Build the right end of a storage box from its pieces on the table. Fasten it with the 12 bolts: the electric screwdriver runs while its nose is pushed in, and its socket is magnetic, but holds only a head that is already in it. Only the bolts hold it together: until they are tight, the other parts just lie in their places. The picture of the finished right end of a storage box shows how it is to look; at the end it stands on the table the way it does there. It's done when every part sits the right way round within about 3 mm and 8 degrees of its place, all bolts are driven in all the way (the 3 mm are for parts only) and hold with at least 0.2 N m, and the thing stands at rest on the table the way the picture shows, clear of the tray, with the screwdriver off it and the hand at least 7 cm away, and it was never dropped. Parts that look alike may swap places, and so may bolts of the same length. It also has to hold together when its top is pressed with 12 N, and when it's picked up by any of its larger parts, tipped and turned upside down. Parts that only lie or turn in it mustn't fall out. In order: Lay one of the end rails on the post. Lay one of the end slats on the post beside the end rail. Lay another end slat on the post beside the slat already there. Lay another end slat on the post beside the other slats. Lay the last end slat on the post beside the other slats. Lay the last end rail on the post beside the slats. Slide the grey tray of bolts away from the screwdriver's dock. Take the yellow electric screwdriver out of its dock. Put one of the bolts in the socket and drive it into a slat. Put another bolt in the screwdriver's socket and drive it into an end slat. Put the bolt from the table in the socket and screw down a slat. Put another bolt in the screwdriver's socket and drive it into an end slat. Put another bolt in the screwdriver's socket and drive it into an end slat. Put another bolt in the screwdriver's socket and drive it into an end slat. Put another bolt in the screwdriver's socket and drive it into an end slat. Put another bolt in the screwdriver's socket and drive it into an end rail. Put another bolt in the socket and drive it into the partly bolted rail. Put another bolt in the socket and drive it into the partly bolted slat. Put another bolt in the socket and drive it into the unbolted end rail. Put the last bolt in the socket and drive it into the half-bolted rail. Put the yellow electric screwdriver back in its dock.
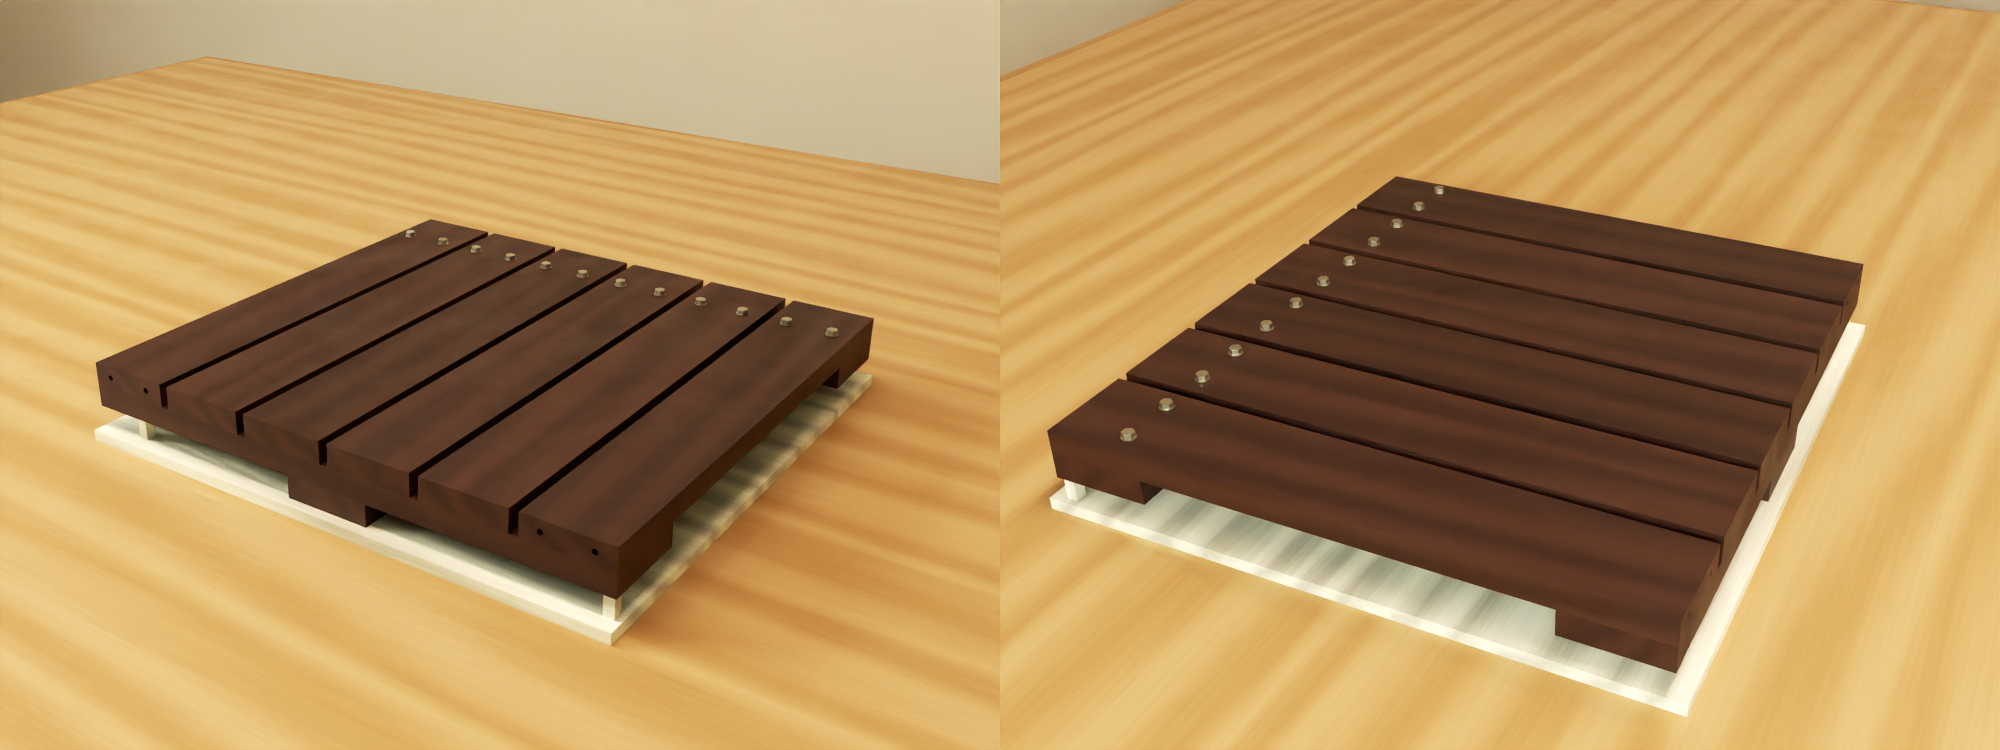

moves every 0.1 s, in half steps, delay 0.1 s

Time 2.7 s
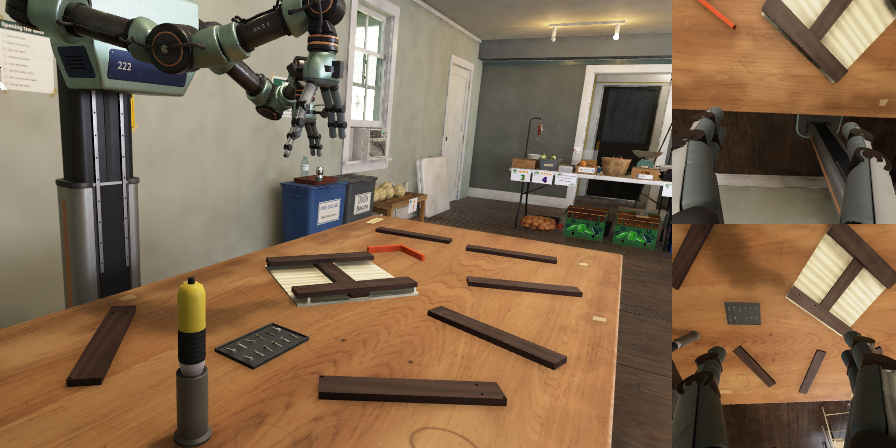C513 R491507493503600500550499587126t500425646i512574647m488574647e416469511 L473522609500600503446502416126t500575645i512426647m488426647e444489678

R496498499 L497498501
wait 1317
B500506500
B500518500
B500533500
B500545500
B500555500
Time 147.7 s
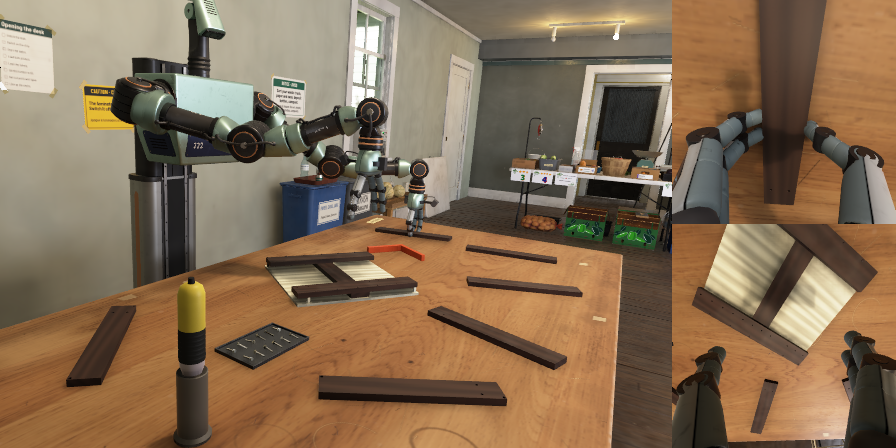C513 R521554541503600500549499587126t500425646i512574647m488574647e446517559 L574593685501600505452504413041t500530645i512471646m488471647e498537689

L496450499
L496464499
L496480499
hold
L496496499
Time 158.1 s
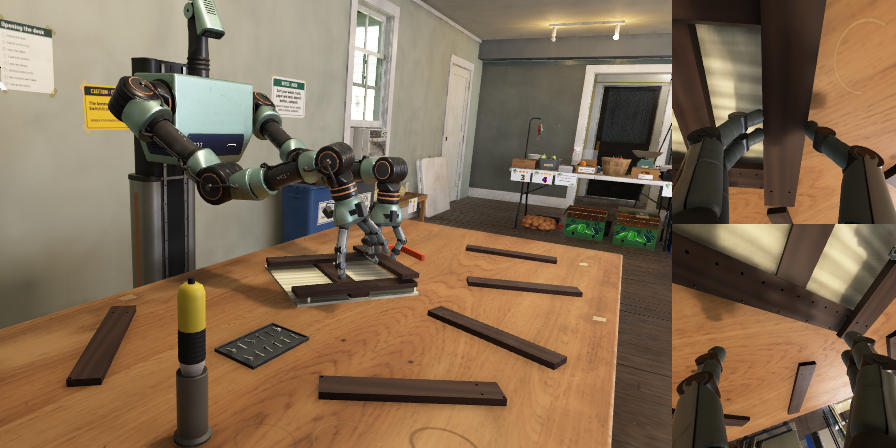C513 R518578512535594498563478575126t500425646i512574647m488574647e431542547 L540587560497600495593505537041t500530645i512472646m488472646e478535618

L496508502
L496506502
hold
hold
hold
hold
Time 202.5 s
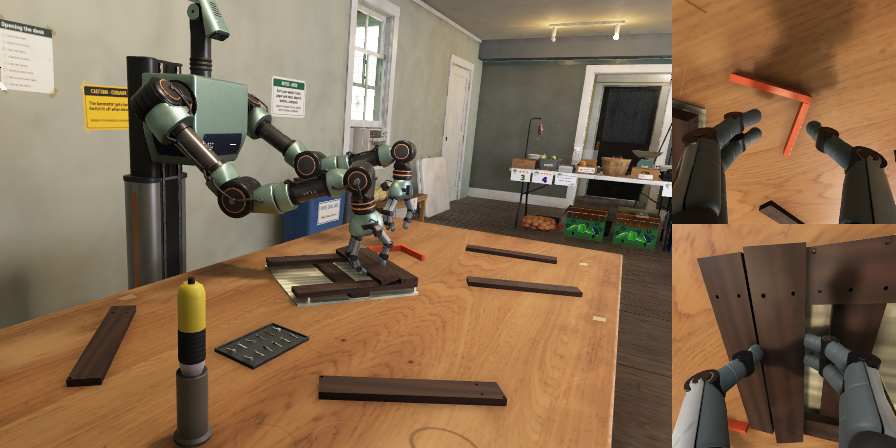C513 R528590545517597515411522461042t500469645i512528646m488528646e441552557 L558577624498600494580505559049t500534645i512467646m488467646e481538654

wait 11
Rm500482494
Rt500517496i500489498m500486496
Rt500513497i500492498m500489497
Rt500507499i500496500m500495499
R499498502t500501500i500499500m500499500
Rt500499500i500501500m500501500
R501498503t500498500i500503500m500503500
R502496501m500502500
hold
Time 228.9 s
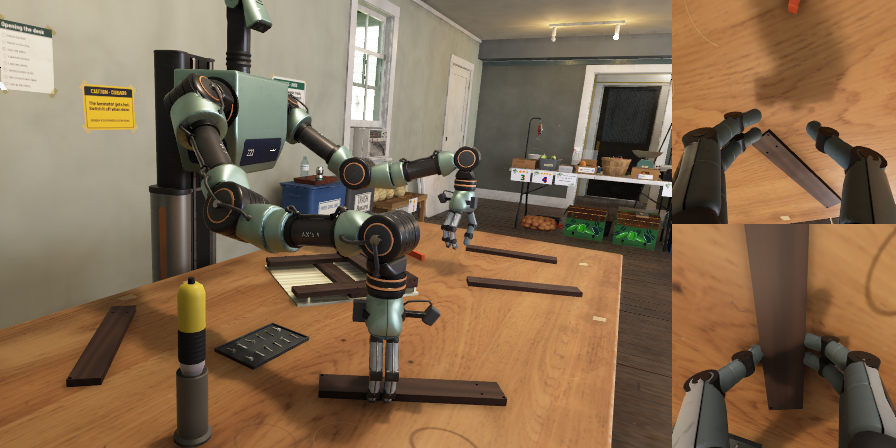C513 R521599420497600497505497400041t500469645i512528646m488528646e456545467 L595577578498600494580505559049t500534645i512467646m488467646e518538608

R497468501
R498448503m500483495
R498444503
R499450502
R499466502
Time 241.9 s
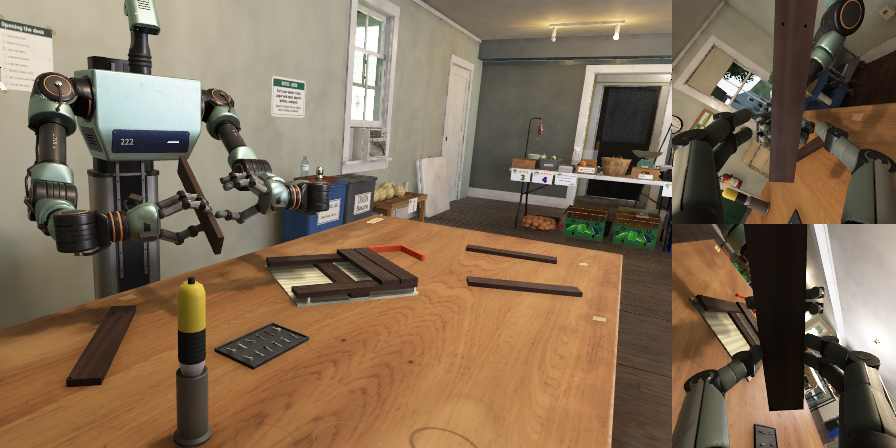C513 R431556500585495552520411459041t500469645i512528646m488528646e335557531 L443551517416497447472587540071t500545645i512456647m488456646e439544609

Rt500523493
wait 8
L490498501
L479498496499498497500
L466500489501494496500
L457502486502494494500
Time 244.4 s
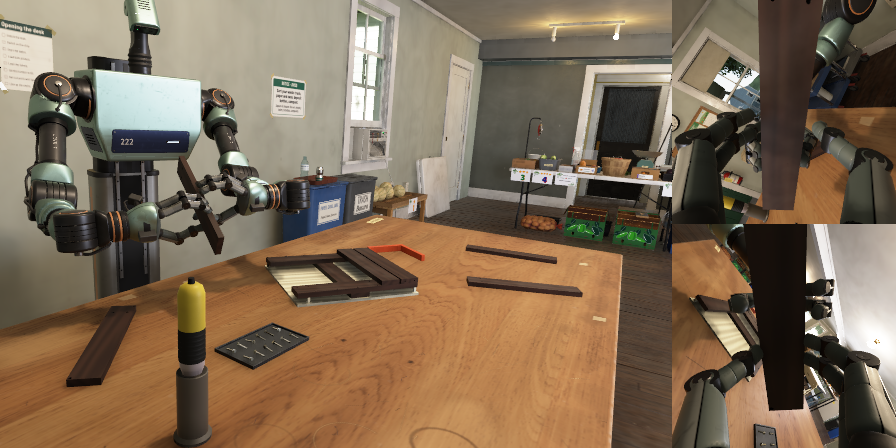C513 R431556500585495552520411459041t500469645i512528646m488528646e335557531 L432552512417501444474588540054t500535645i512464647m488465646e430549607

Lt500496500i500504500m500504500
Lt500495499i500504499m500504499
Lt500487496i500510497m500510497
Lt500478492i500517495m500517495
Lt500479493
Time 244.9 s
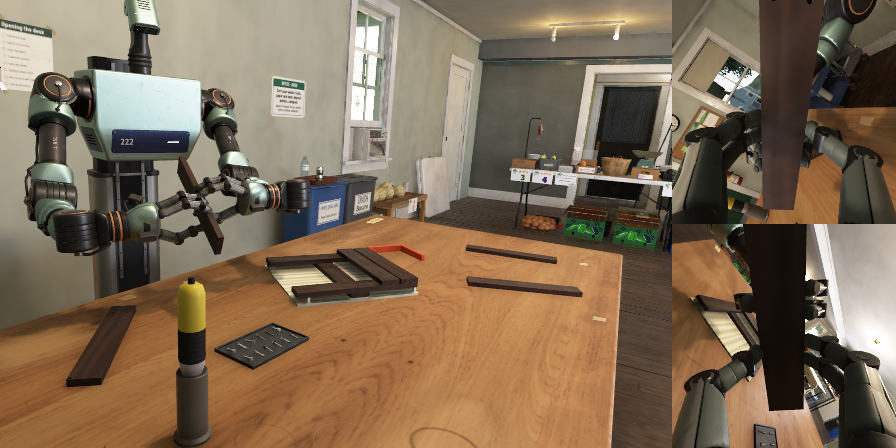C513 R431556500585495552520411459041t500469645i512528646m488528646e335557531 L432552512417501444474588540043t500530645i512470646m488470646e430549607

Lt500478493i500518496m500518496
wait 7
Rt500522494i500482495
Rt500511498i500491498m500493499
Rt500499500i500500501m500500501
Rt500499500i500502500m500502500
Rt500498500i500503500m500503500 Li500518495
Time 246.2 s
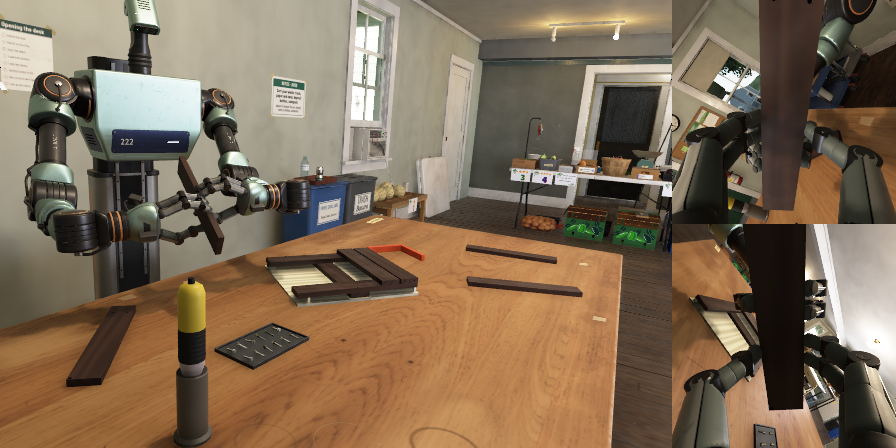C513 R431556500585495552520411459044t500467646i512529647m488529647e335557531 L432552512417501444474588540041t500529645i512470646m488470646e430549607

Rt500497499i500504499m500504499
Rt500492500i500509500m500510500
Rt500490500i500510500m500510500
Rt500494500
Ri500505500
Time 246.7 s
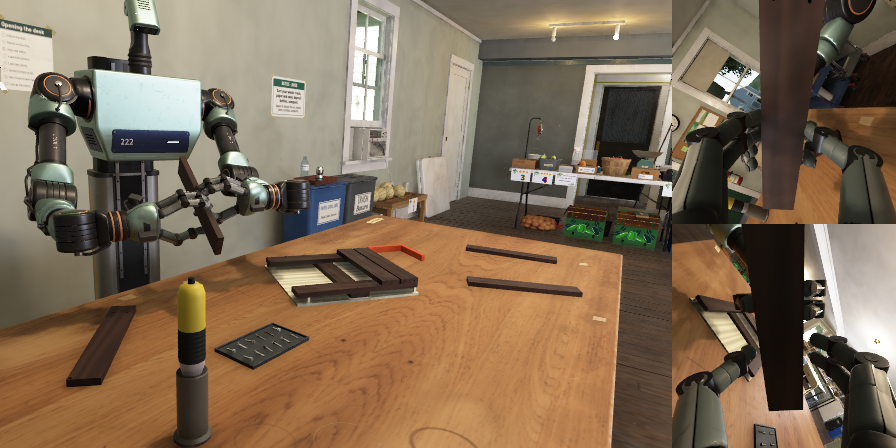C513 R431556500585495552520411459064t500458645i512539646m488539647e335557531 L432552512417501444474588540041t500529645i512470646m488470646e430549607

Rm500502500
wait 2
R496498502
R491498499
R481500489 L501498503501500498500
R467500481 L504498505504498498500
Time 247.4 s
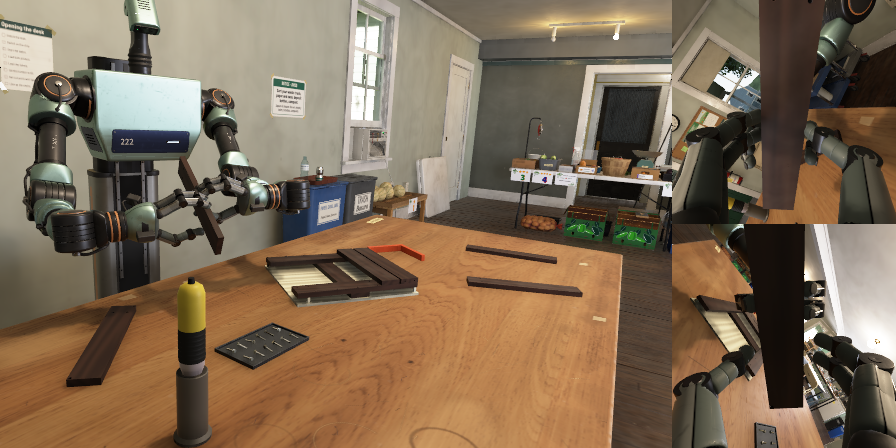C513 R430556499585495552520411459066t500458645i512541646m488541647e334557531 L432552512417501444474588540041t500529645i512470646m488470646e430549607

R457500474 L517500514517496499500
R454502472 L535502523535494497500
R463500480 L557504533557488494500
R479498491 L574506537569480493500
R491498499 L582510543577474493500
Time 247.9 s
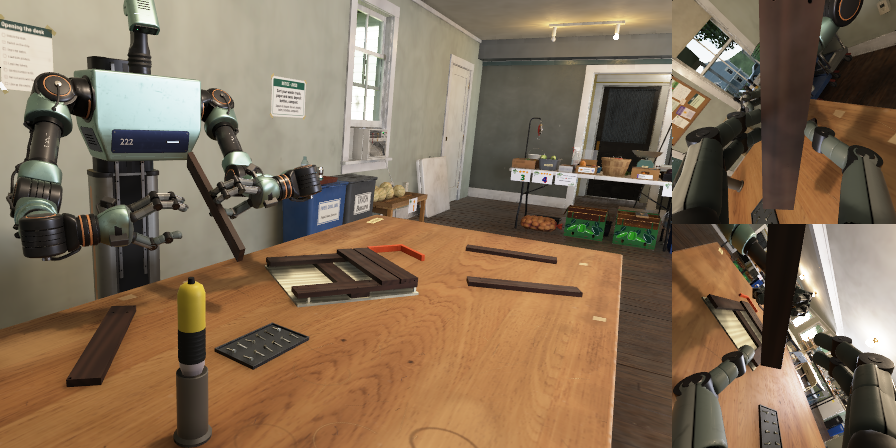C513 R420556492585495552520411459066t500458645i512541646m488541647e328556527 L442553518422522442473572564041t500529645i512471646m488470646e433549609

L584512544579468493500
L584514544578460492500
L581516544573454488500
L580522546568450488500m500518495
L581524544565446488500
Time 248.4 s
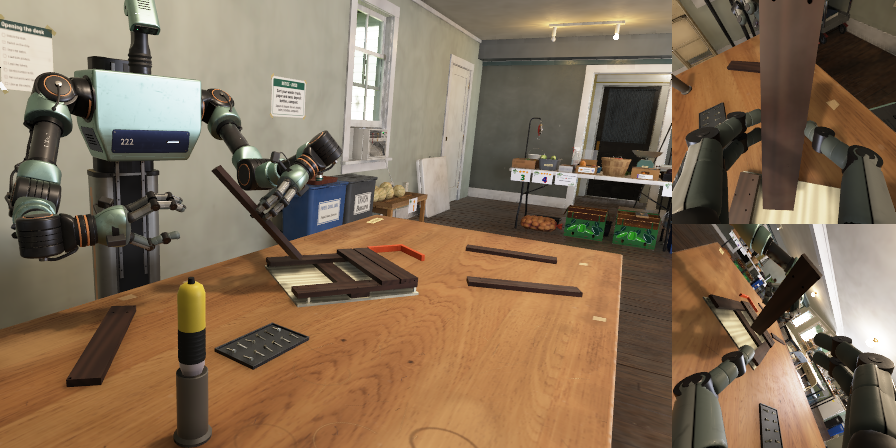C513 R419557492585495552520411459066t500458645i512541646m488541647e328555527 L466557533448571451445516582041t500529645i512470646m488470646e443542611

L578528542560442485500
R499498502 L579532543558436481500
L579536543552432479500
L579538540547430476500
L580542539542428473500
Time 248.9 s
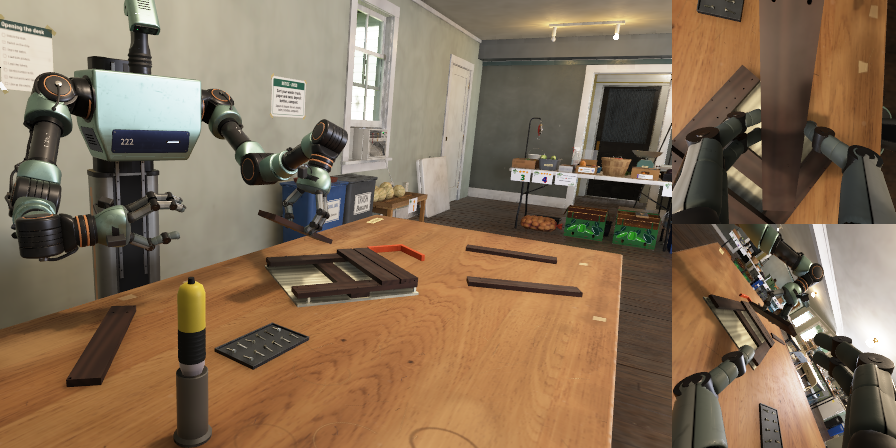C513 R419557492585495552520411459066t500458645i512541646m488541647e328555527 L485565544484595475408495539041t500529645i512470646m488470646e445538609

L578542538537426469500
L575544538532426466500
L576548541528426461500
L564546533520440466500
L548546525513454473500
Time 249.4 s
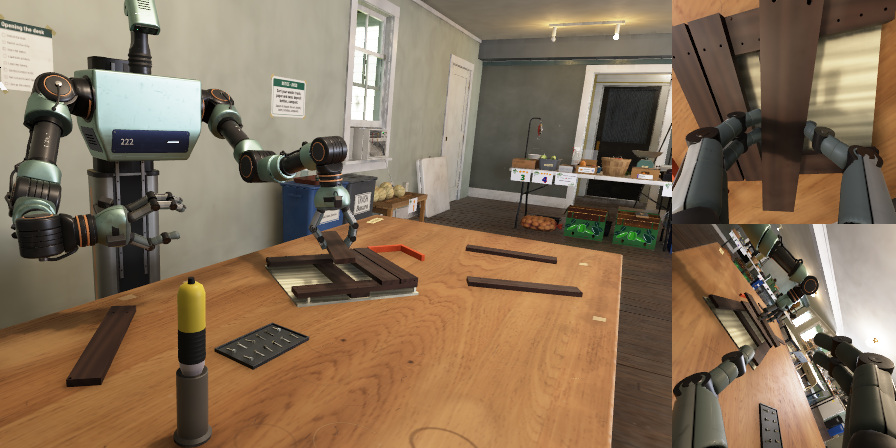C513 R419557492585495552520411459066t500458645i512541646m488541647e328555527 L504577552520598505405521476041t500529645i512471646m488470646e444536607

L527538513507474483500
L510530507503490492500
L501514503
hold
L496500502
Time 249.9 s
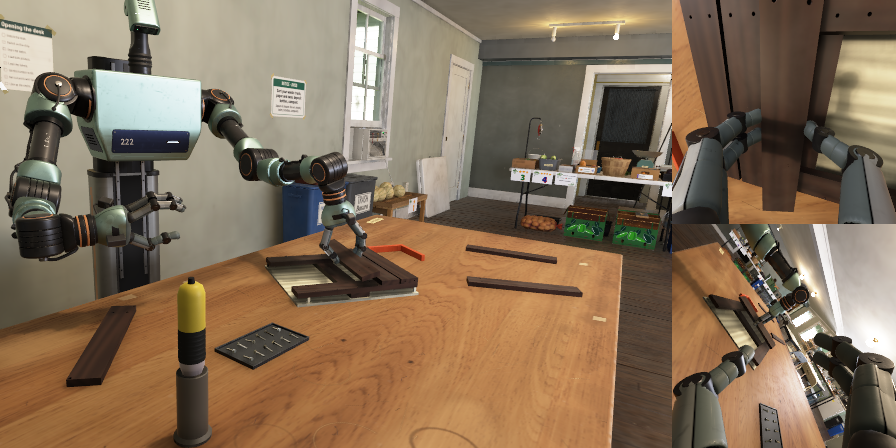C513 R419557492585495552520411459066t500458645i512541646m488541647e328555527 L507584554526596512411529466041t500529645i512471646m488470646e444536606

hold
hold
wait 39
L498500503498498499500
L497506501498498496500
L497510501
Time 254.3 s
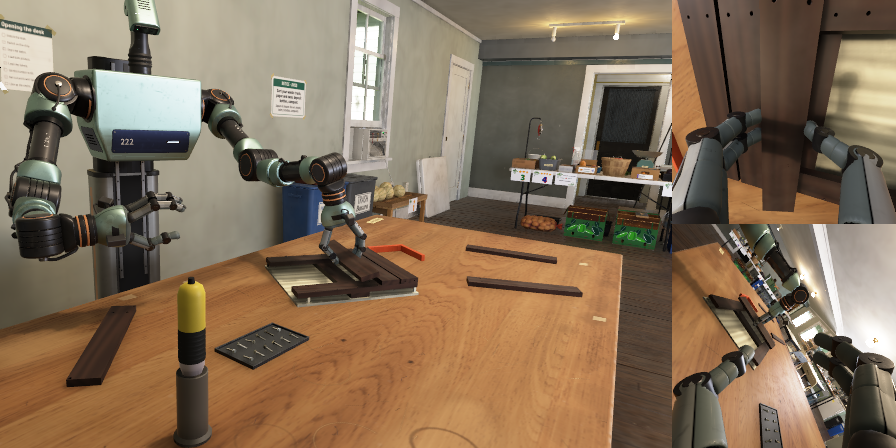C513 R419557492585495552520411459066t500458645i512541646m488541647e328555527 L507585553526596511411529466041t500529645i512471646m488470646e444536606

L497510501499500497500
L496508502
L496506502
L496502502
L498500503
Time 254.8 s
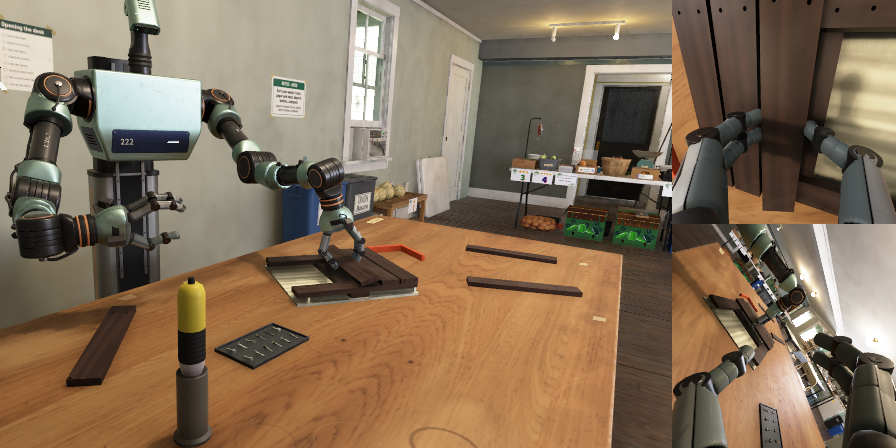C513 R419557492585495552520411459066t500458645i512541646m488541647e328555527 L507588553528595511411530465041t500529645i512471646m488470646e443538607

L498500503
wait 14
Lt500483495i500515496m500515496
Lt500487497i500511497m500512497
L501498503t500492499i500507499m500507499
Lt500498500i500501500m500501500
L501498503t500501500i500499500m500499500
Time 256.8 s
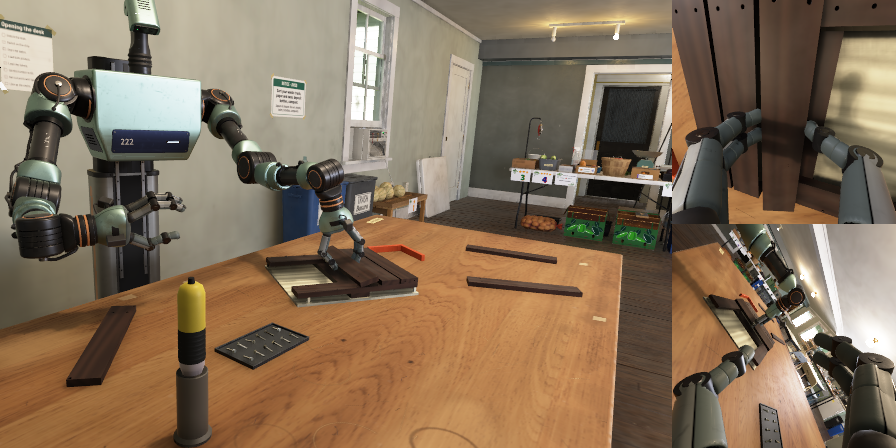C513 R419557492585495552520411459066t500458645i512541646m488541647e328555527 L507588553528595511411530465042t500530645i512470646m488470646e443538607

L502498504t500502500i500497500m500497500
hold
hold
Lt500501500
Lt500502500
hold
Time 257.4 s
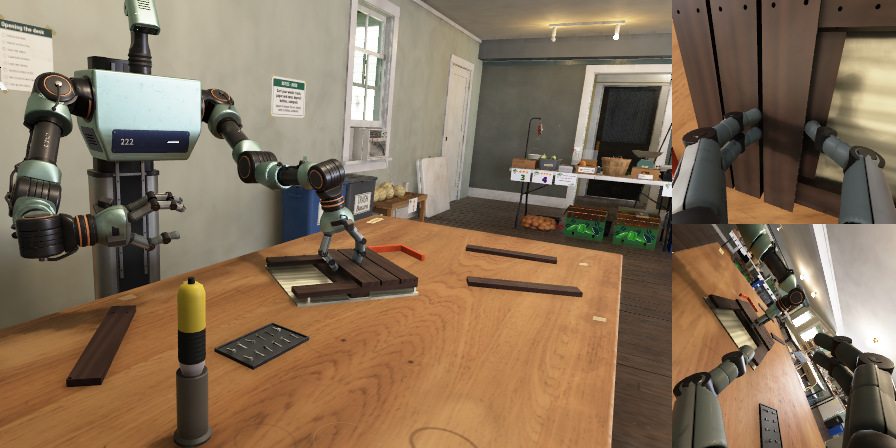C513 R419557492585495552520411459066t500458645i512541646m488541647e328555527 L507588553528595511411530465049t500533645i512467647m488467647e443538607

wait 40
L501498503
hold
L502498504
L502498504
L502498504
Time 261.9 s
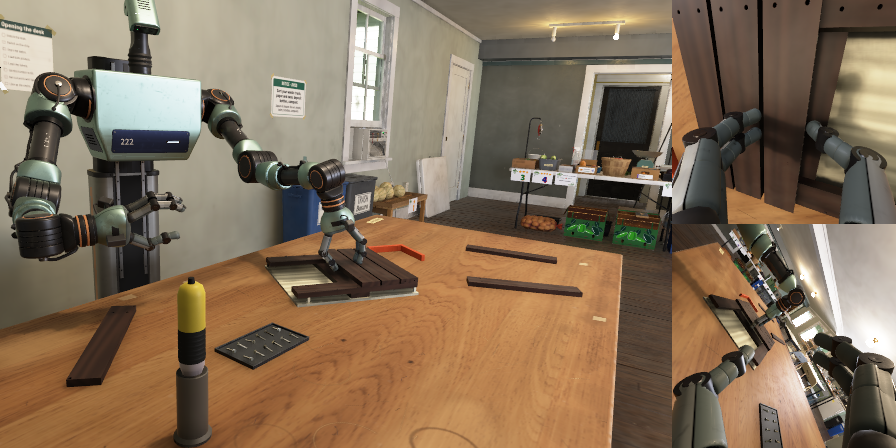C513 R419557492585495552520411459066t500458645i512541646m488541647e328555527 L508588553528595511411530465049t500534645i512467647m488467647e444537607

L502498504
L502498504
L502498504
hold
L499498504
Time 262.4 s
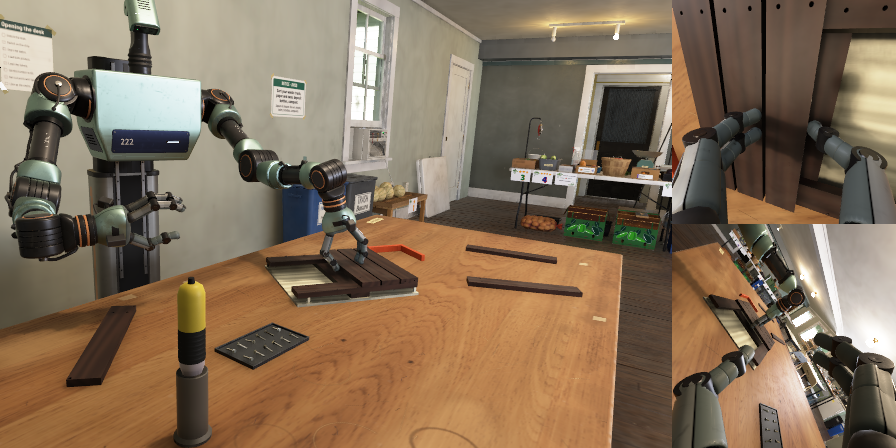C513 R419557492585495552520411459066t500458645i512541646m488541647e328555527 L508588554528595511411530465050t500534645i512467647m488467647e444536607

hold
hold
hold
hold
hold
hold
Lt500500501
hold
hold
Lt500499500
hold
hold
hold
Lt500499499
hold
hold
hold
hold
hold
hold
hold
hold
hold
hold
Lt500498500
hold
hold
Lt500499500
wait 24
L498496503
L496494502
L496486502
L496476502
L496466502t500500501
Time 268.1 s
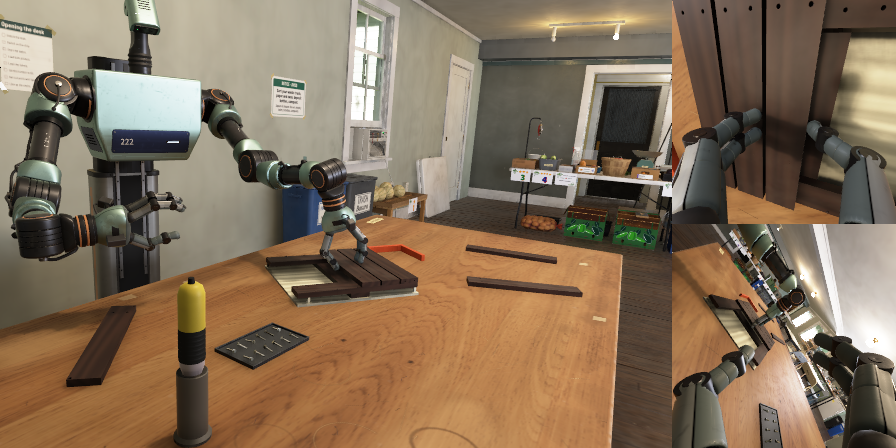C513 R419557492585495552520411459066t500458645i512541646m488541647e328555527 L508587554528595511411530465049t500534645i512467647m488467647e444537607

L496460502t500500501
L498460503t500501500
L501464503
L501476503
hold
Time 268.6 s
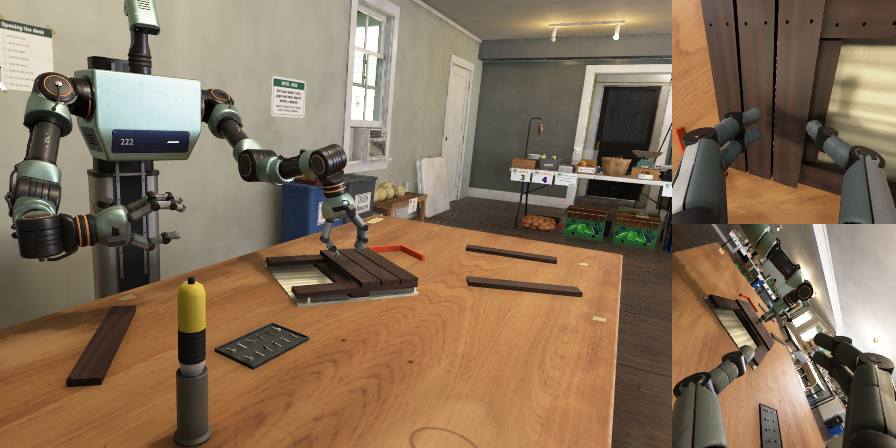C513 R419557492585495552520411459066t500458645i512541646m488541647e328555527 L508578554528595511411530465050t500534646i512467647m488467647e444536606

hold
L498498503
hold
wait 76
R495502497494500506500
R489508488486500517500t500499500i500502500m500502500
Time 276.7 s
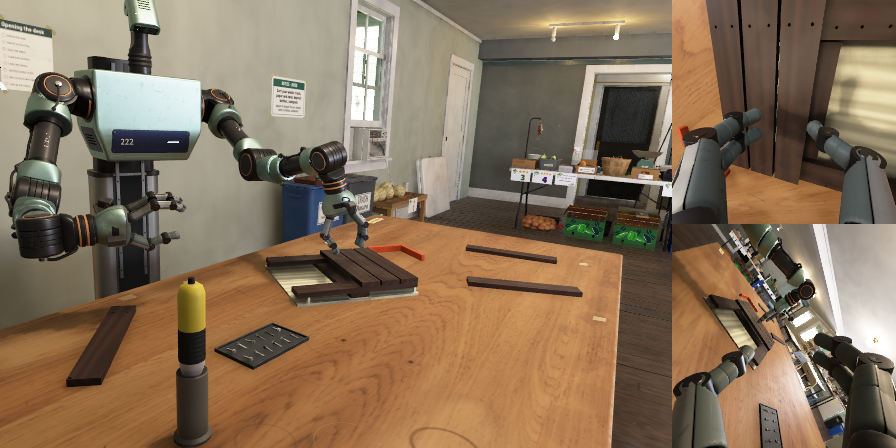C513 R419557492585496552521411459066t500458645i512541646m488541647e328555527 L508577554528595511411530465050t500534646i512467647m488467647e444536606

R482520476473500533500t500497500i500503500m500503500
R476532465462498547500m500503500
R470540458455498557500
R468540455451498563500
R469542456451498563500
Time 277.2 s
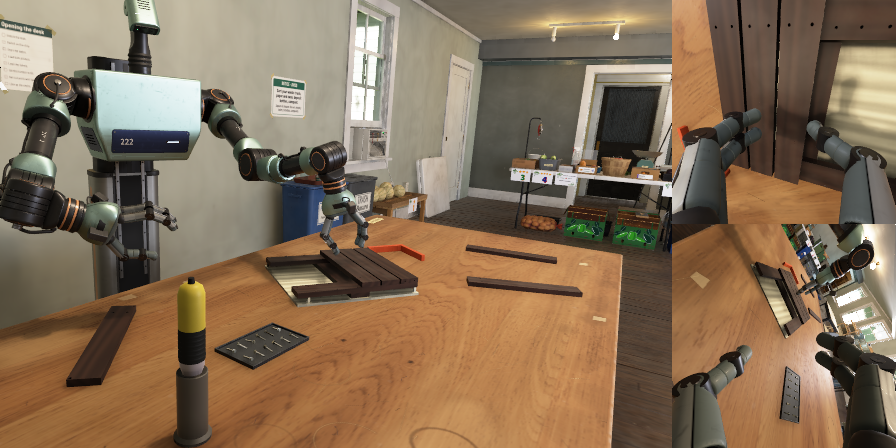C513 R412567481574549545559420490071t500455645i512543646m488543647e328549520 L508577554528595511411530465050t500534646i512467647m488467647e444536606

R473542458455496561500
R471544457453496563500
R471544457452496564500
R473544458452494564500
R476544460455494564500
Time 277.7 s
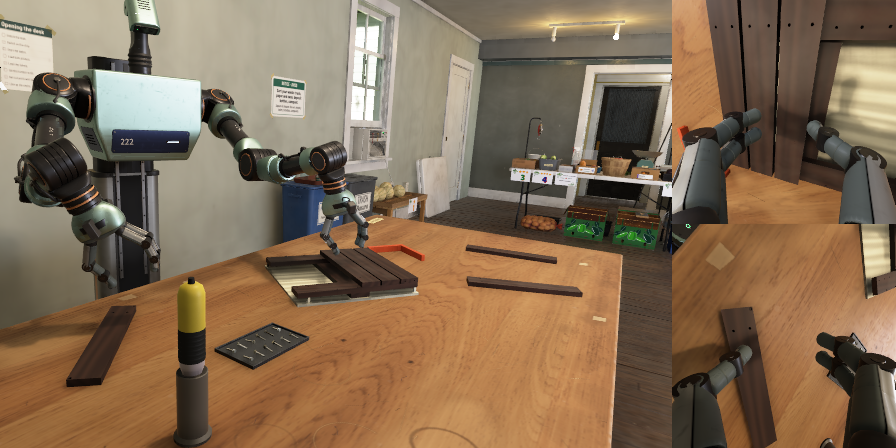C513 R404579469537591520590460516071t500455645i512544646m488544647e338544520 L508577554528595511411530465050t500534646i512467647m488467647e444536606

R479536470463494552500
R483524479473496537500
R489512491484498521500
R495504497
R499500502
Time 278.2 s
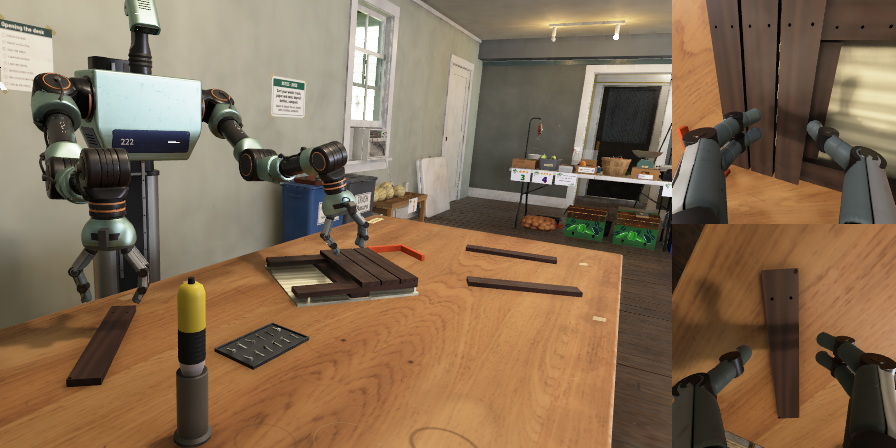C513 R399586462503600497597498524071t500455645i512544646m488544647e351541524 L508577554528595511411530465050t500534646i512467647m488467647e444536606

hold
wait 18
Rt500502500i500498500m500498500
R499508502t500504500i500497500m500497500
R499520502t500512499i500491499m500491499
R497536501501500498500t500520497i500484498m500485498
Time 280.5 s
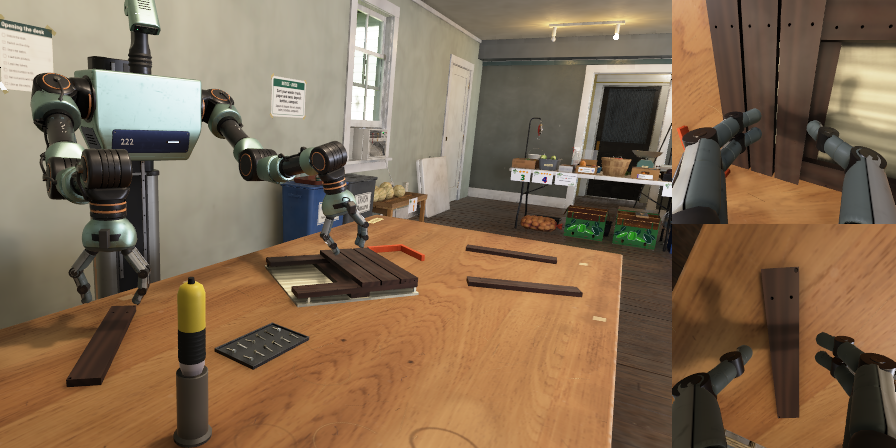C513 R399586462503600497597498524069t500456645i512542646m488543647e351541524 L508577554528595511411530465050t500534646i512467647m488467647e444536606

R497546501t500500501i500499500m500499500
R497546501t500494501
R498534503
R498522503
R498514503
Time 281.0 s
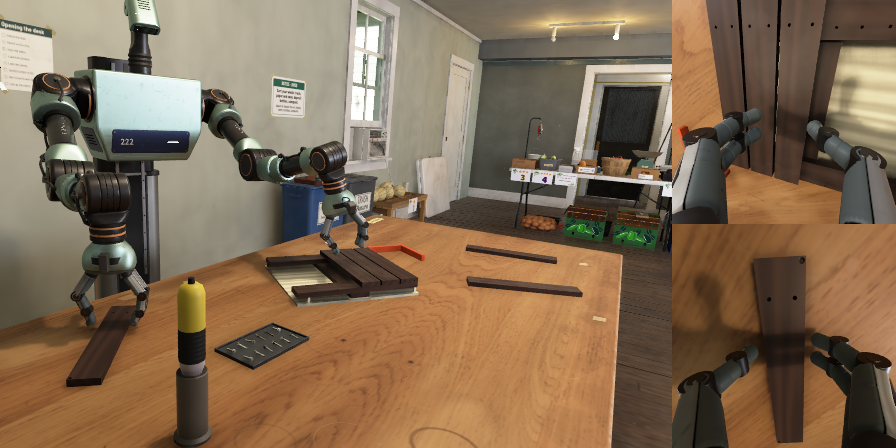C513 R399598462503600498597497524061t500460645i512539646m488539646e350543525 L508577554528595511411530465050t500534646i512467647m488467647e444536606

R499506502
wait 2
Rt500502500i500498500m500498500
Rt500510500i500490500m500490500
Rt500512500i500488500m500488500
Rt500512500i500488500m500488500
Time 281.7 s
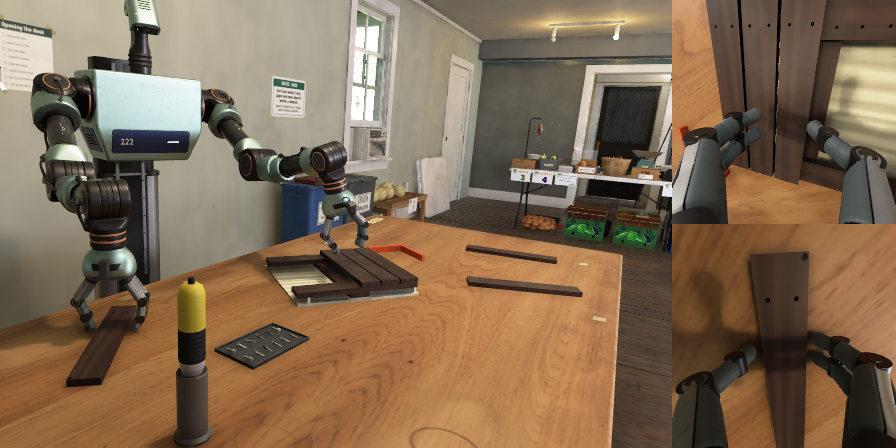C513 R399599462503600498597497524059t500461646i512537646m488537647e350543525 L508577554528595511411530465050t500534646i512467647m488467647e444536606

Rt500502500i500499500m500499500
Rt500508498i500495499m500495499
Rt500517495i500489497m500489497
Rt500522493i500484496m500484496
hold
Rt500523493i500481495m500481495
R499490502
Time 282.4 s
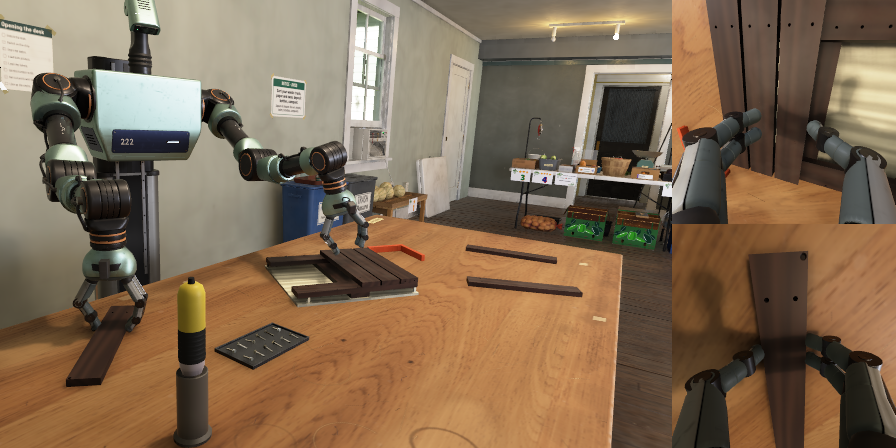C513 R399599462503600498597497524042t500470645i512529646m488529646e350543525 L508577554528595511411530465050t500534646i512467647m488467647e444536606

R499478502
R497460501
R496448502
R496448502
R499456502
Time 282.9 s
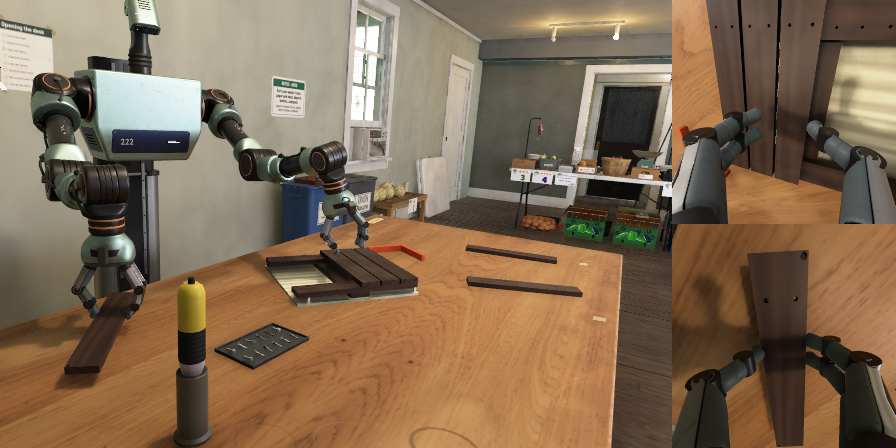C513 R398590462504600498597497524041t500471645i512529646m488529646e350542524 L508577554528595511411530465050t500534646i512467647m488467647e444536606

R499474502
hold
R499496502
hold
hold
Rt500522493
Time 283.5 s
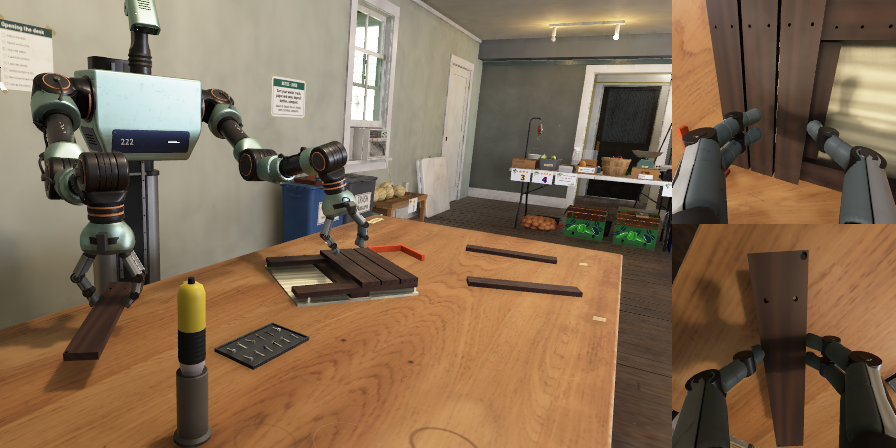C513 R398587462503600498597497524041t500470645i512529646m488529646e350541524 L508577554528595511411530465050t500534646i512467647m488467647e444536606

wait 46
R501494503501502498500 L496496502497500501500
R506486506503506495500 L486490500491502506500
R512474511507514490500 L473484497484504516500t500505500i500495500m500495500
R523456520514528483500 L460476492474506528500t500511500i500489500m500489500
R532440528522540478500 L447468489465506539500t500510500
R542430535528546476500 L437464487457508546500
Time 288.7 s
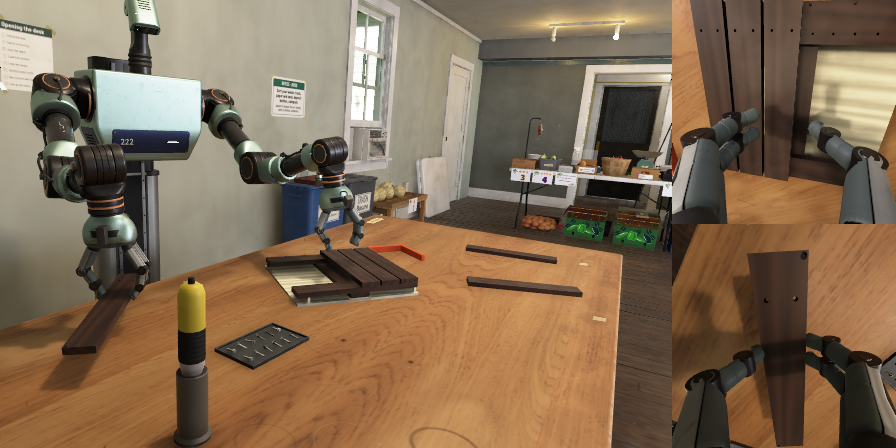C513 R403581465513599505599486509041t500470645i512529646m488529646e349540522 L501573552514599496407511465062t500541646i512461647m488461647e446540611

R547428541535550476500 L432460486453508548500
R548426547542552477500 L430460487452508550500
R546430547547552481500 L432462486455510549500
R547432548550550483500 L428462486455510549500
R548440551554548488500 L426460485453508548500
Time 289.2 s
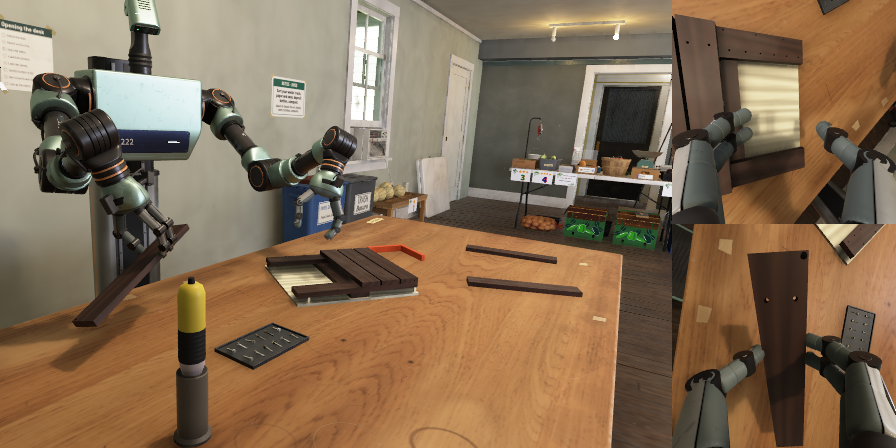C513 R416562477539588526586475457041t500470645i512529646m488529646e349536519 L484563549471586458411460478071t500545646i512456647m488456647e450546622

R551448558559546491500 L429460484452508550500
R549456559560542492500 L433464485453508548500
R551462565565540496500 L430464482452508550500
R552466566568536499500 L427464483453508548500
R552472566571532502500 L430464482455508547500
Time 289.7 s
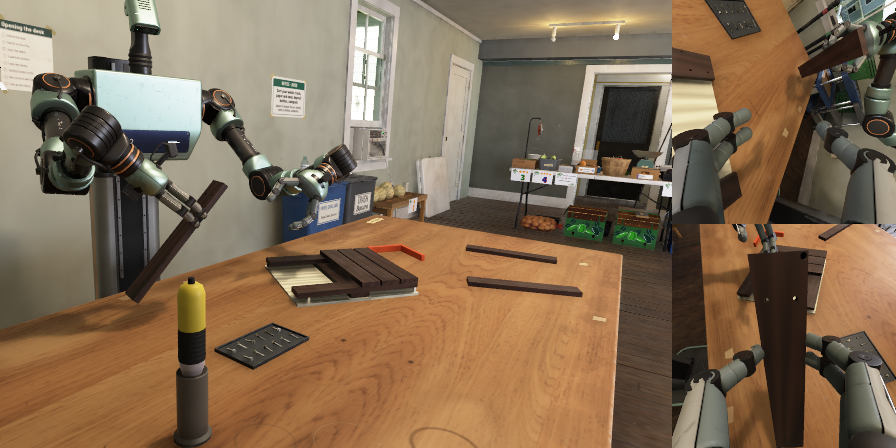C513 R430550491558567547563501422041t500470645i512529646m488529646e349538521 L468555545441548435434425506071t500545646i512456647m488456646e448553630

R551476568576530505500 L436468484460508543500
R547480567580524510500 L453476488469506532500
R543480565582518511500 L467484492478502522500
R539484560579512512500 L482492498489500512500
R532488553570508510500
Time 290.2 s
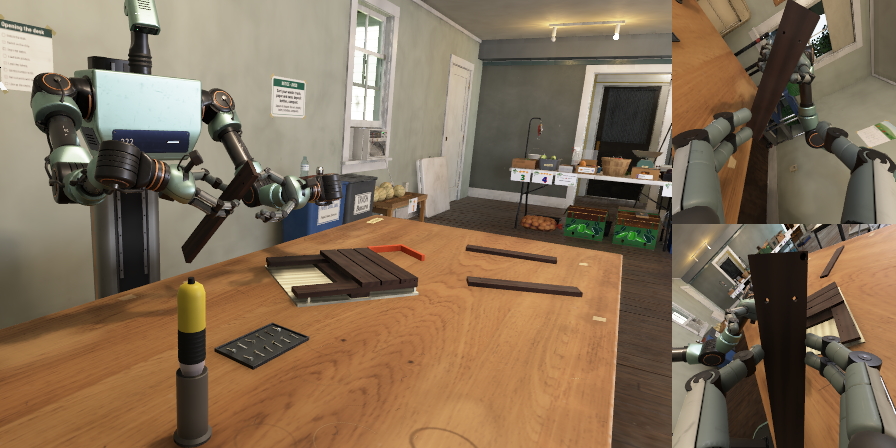C513 R444543509569531566541559430041t500471645i512529646m488529646e352545528 L454548541428504431461414535071t500545646i512456647m488456646e440559632

R522492539552504508500
R512496525533502505500
R504496512515500503500
hold
hold
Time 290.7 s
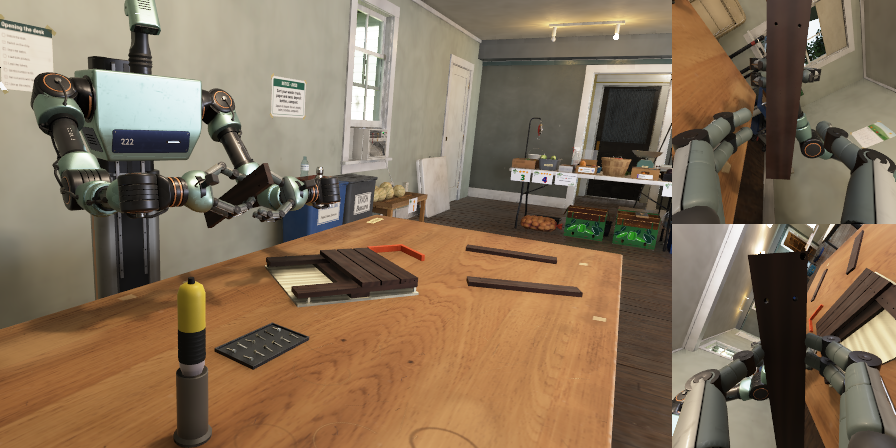C513 R450541517570506571534585459041t500471645i512529646m488529646e354549534 L454548541428502430463414536071t500545646i512456647m488456646e439560632

hold
hold
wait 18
L493498496
L483498489
L474498481497498501500
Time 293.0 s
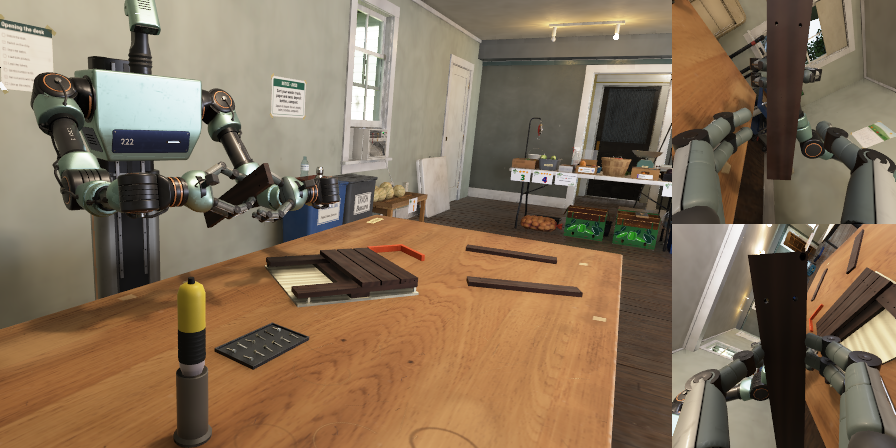C513 R450541517570507571534585459041t500471645i512529646m488529646e354549534 L453548540428502430463414536071t500545646i512456647m488456646e439560631

L466500475
L466502472497498501500
L472500477
L479498484
L488496492
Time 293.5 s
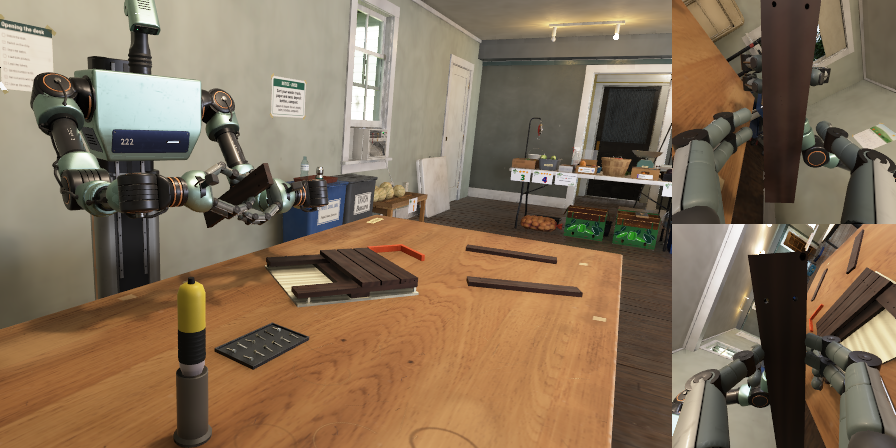C513 R449541517570507571534585459041t500471645i512529646m488529646e354549534 L446548534429500430463415537071t500545646i512456647m488456646e433561627

L495496497
hold
hold
Lt500496500i500504500m500504500
Lt500488500i500512500m500512500
Lt500488500m500512500
